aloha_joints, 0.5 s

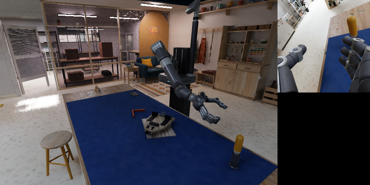R joints -26 59 40 101 86 36 -45, 268 695 242, -35 87 -35, 85 13 -52, 89, tips 0 -57 176, 30 55 178, 0 55 178, -30 55 178. Torso joints 818. Base. Camera 1134 1188 690, -47 -82 -33, -86 50 -2
[-0.450, 1.029, 0.691, 1.765, 1.493, 0.623, -0.781, 0.58, 0.000, -0.057, 0.176, 0.030, 0.055, 0.178, 0.000, 0.055, 0.178, -0.030, 0.055, 0.178, 0.818, 0.000, 0.000, 0.000]

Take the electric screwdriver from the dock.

[-0.539, 1.196, 0.688, 1.704, 1.985, 0.848, -1.621, 0.59, 0.000, -0.057, 0.175, 0.030, 0.055, 0.178, 0.000, 0.055, 0.178, -0.030, 0.056, 0.178, 0.819, 0.000, 0.000, 0.000]
